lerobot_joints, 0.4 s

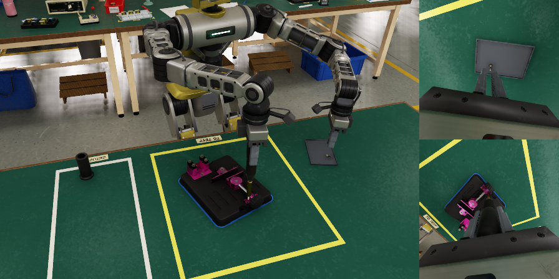R joints 95 17 -91 48 -86 94 -36, 596 -157 212, 0 0 -100, 92 -38 0, 34. L joints 64 42 -69 82 75 -86 90, 514 233 69, 3 -10 -99, -81 58 -8, 12. Torso joints 381. Base. Camera 1231 -603 841, -72 36 -60, 45 89 0
{"right_j1.pos": 95.4, "right_j2.pos": 16.6, "right_j3.pos": -91.3, "right_j4.pos": 47.9, "right_j5.pos": -86.4, "right_j6.pos": 93.8, "right_j7.pos": -36.3, "right_grip.pos": 31, "left_j1.pos": 64.3, "left_j2.pos": 42.1, "left_j3.pos": -68.7, "left_j4.pos": 81.8, "left_j5.pos": 74.6, "left_j6.pos": -85.8, "left_j7.pos": 89.8, "left_grip.pos": 11, "t1.pos": 381.3, "forward.pos": 0.0, "left.pos": 0.0, "turn_left.pos": 0.0}

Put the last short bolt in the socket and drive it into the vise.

{"right_j1.pos": 95.5, "right_j2.pos": 16.7, "right_j3.pos": -91.2, "right_j4.pos": 48.1, "right_j5.pos": -86.3, "right_j6.pos": 93.8, "right_j7.pos": -36.2, "right_grip.pos": 22, "left_j1.pos": 65.7, "left_j2.pos": 39.0, "left_j3.pos": -70.1, "left_j4.pos": 77.7, "left_j5.pos": 71.3, "left_j6.pos": -89.9, "left_j7.pos": 99.7, "left_grip.pos": 10, "t1.pos": 381.4, "forward.pos": 0.0, "left.pos": 0.1, "turn_left.pos": 0.0}
